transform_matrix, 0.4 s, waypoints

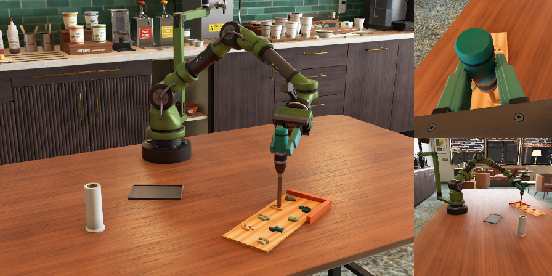R 450 -325 177, -15 -84 -53, -98 18 0, 32. Camera 664 -1599 605, -29 91 -30, 95 31 0
matrix: -0.096 -0.984 -0.150 0.450 -0.520 0.178 -0.836 -0.325 0.849 -0.002 -0.528 0.177; gripper: 0.032

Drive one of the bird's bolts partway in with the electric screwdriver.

matrix: -0.101 -0.984 -0.147 0.450 -0.526 0.179 -0.832 -0.326 0.845 -0.007 -0.536 0.179; gripper: 0.000
